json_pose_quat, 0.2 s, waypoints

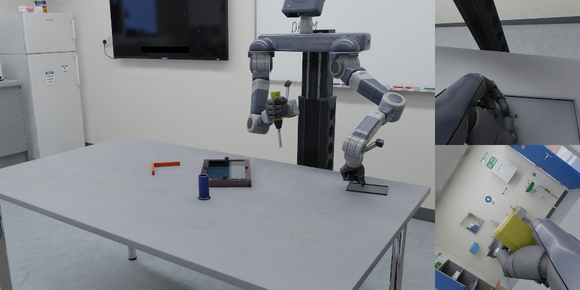R 547 162 340, 64 76 15, 76 -65 7, 0, tips 36 65 102, 19 35 71, 5 33 71, -9 29 68, -21 29 65. L 338 397 12, -22 26 -94, 73 68 1, 2, tips 17 -35 107, 18 -60 108, 6 -44 74, -10 -40 66, -21 -39 60. Base. Camera 1998 937 602, -78 -58 -24, -59 81 -2
{"right": {"position": [0.547, 0.162, 0.340], "rotation": [0.294, -0.582, -0.297, -0.697], "gripper": 0.000, "thumb": [0.036, 0.065, 0.102], "index": [0.019, 0.035, 0.071], "middle": [0.005, 0.033, 0.071], "ring": [-0.009, 0.029, 0.068], "little": [-0.021, 0.029, 0.065]}, "left": {"position": [0.338, 0.397, 0.012], "rotation": [0.156, -0.394, -0.903, -0.075], "gripper": 0.002, "thumb": [0.017, -0.035, 0.107], "index": [0.018, -0.060, 0.108], "middle": [0.006, -0.044, 0.074], "ring": [-0.010, -0.040, 0.066], "little": [-0.021, -0.039, 0.060]}, "base": [0.000, 0.000, 0.000]}

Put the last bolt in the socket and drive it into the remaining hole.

{"right": {"rotation": [0.293, -0.585, -0.298, -0.695], "thumb": [0.034, 0.071, 0.098], "index": [0.022, 0.045, 0.055], "middle": [0.006, 0.045, 0.058], "ring": [-0.010, 0.043, 0.052], "little": [-0.023, 0.040, 0.045]}, "left": {"position": [0.333, 0.401, 0.001], "rotation": [0.156, -0.403, -0.899, -0.076], "gripper": 0.001, "ring": [-0.010, -0.040, 0.065]}}
